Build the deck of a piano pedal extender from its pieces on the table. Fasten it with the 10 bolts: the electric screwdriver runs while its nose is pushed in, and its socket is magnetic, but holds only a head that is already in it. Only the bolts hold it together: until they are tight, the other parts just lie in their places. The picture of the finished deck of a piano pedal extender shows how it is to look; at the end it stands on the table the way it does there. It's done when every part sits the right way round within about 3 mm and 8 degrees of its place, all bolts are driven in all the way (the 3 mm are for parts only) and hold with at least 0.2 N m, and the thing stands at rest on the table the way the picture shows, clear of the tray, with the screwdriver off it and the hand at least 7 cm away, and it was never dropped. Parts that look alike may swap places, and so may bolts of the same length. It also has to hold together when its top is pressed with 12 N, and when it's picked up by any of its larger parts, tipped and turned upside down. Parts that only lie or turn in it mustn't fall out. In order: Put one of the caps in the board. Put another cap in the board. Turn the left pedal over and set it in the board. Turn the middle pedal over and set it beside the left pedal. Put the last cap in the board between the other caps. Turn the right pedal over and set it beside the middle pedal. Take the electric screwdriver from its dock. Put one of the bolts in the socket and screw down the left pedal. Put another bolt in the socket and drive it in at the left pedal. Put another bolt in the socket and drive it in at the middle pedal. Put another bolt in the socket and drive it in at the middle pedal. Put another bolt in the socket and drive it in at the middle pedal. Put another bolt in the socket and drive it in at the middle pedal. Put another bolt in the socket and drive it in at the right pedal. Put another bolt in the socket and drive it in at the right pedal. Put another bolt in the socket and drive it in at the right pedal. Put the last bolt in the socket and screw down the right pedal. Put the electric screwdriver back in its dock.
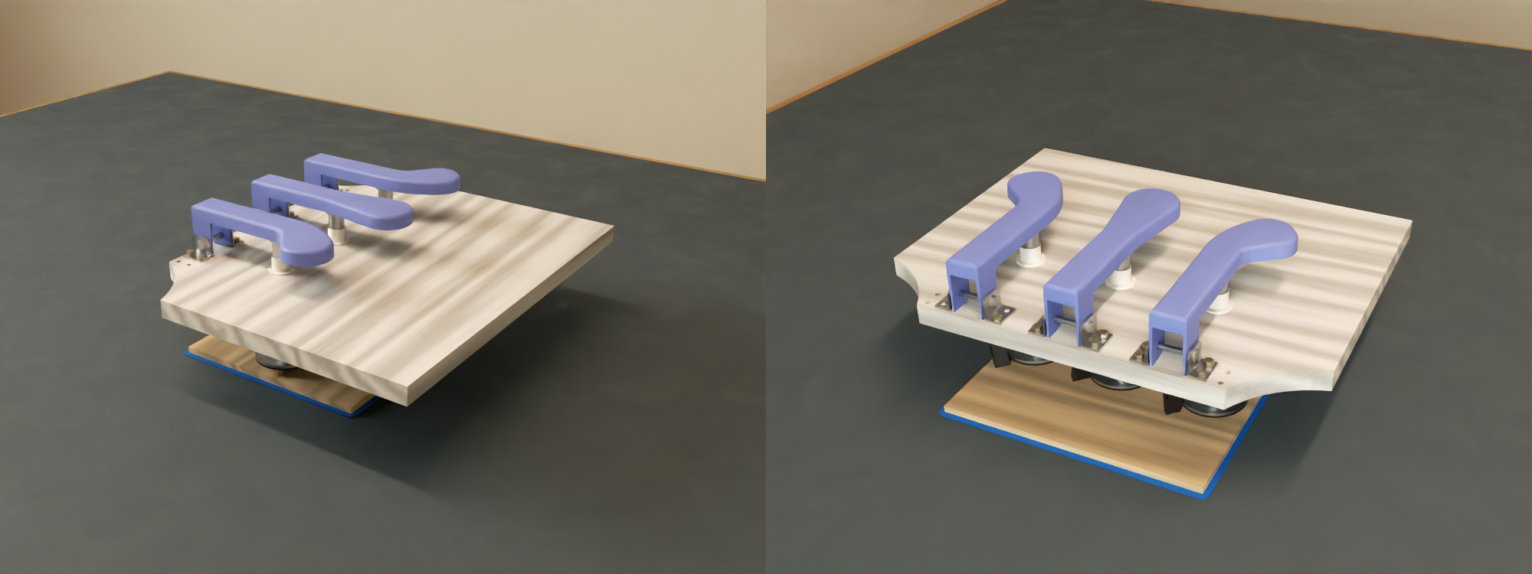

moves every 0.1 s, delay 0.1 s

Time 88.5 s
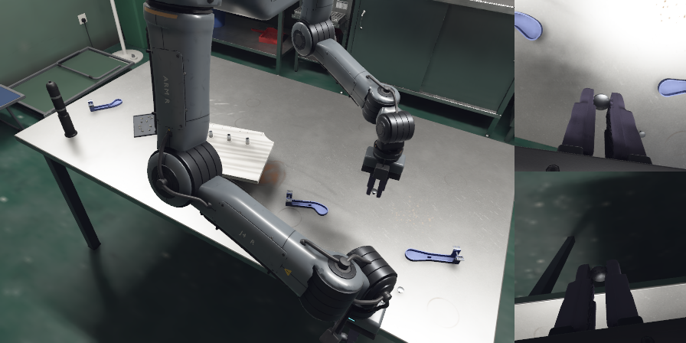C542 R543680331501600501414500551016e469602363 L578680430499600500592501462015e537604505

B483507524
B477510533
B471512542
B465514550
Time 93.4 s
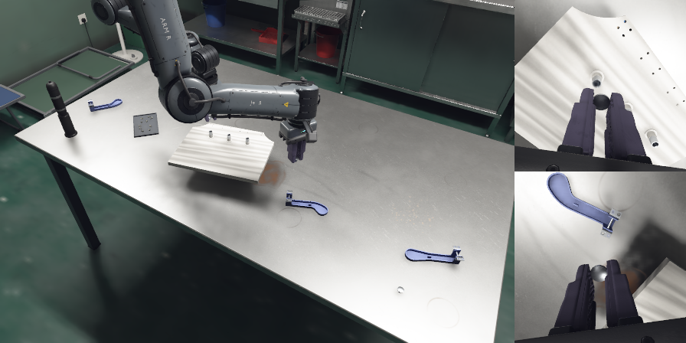C542 R528680465500600501410500456016e461602421 L457684519500600500593500536015e383604559

L500512500
hold
hold
hold
hold
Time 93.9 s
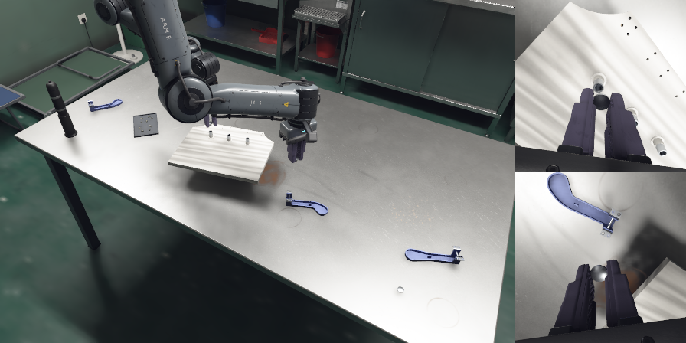C542 R528680465500600501410500456016e461602421 L457688518500600499593501536015e385604559

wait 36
L500502500
L500508499
L499514498
L499513498
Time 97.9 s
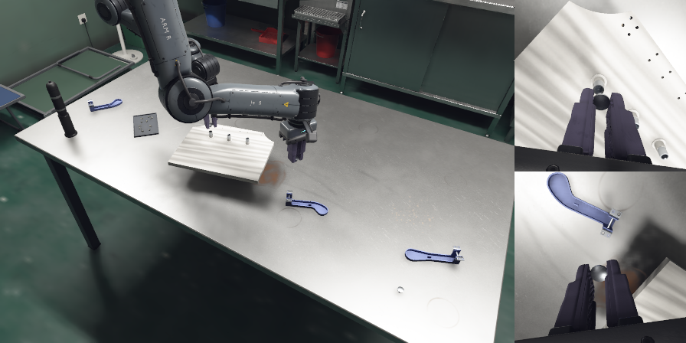C542 R528680465500600501410500456016e461602421 L457691518500600499593501536015e385605559

L499509499
L500505500
L500503500
L500502499
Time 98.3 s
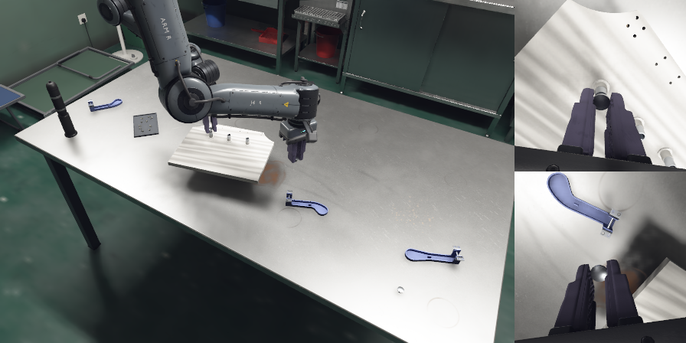C542 R528680465500600501410500456016e461602421 L457695518500600499593501536015e387605559

hold
L500501500
hold
hold
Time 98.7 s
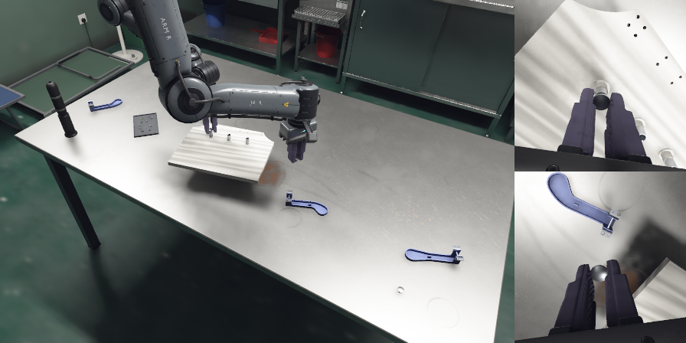C542 R528680465500600501410500456016e461602421 L457695518500600499593500536015e387605559

L500501500
hold
L500501500
L500501500
L500501500
